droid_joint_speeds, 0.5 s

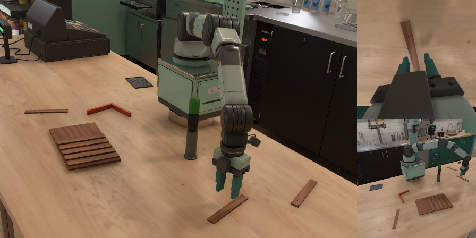R joints -66 74 -6 53 7 53 48, 284 547 59, 0 0 -100, 22 -97 0, 41. Camera 1018 1282 736, -54 -73 -41, -82 57 6

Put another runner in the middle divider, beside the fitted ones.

[-0.02, 0.10, 0.00, -0.14, 0.00, 0.04, 0.03, 0.56]
